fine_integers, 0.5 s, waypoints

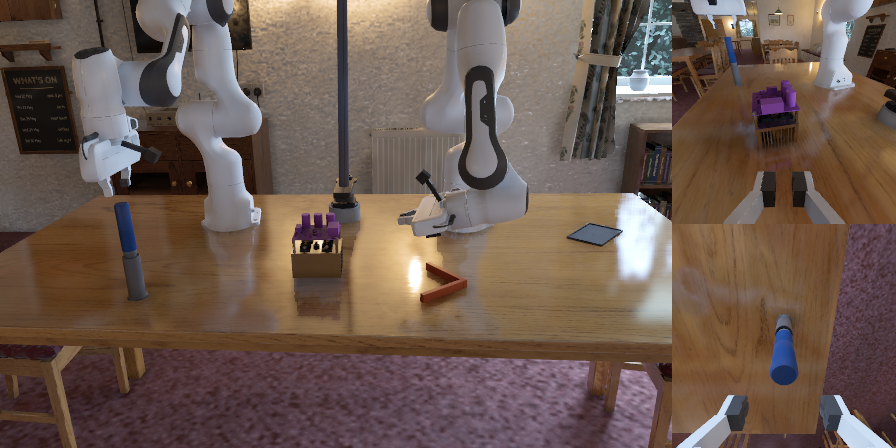R 561 -439 271, 0 1 -100, 100 0 0, 60. L 405 186 141, -17 -96 -22, -98 17 0, 13. Camera 1678 177 585, -93 -12 -34, -11 99 -4
56113,-43907,27053,-22082,-22165,-104,6009,40488,18574,14099,12259,-14625,9818,1284

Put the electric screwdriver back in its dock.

done
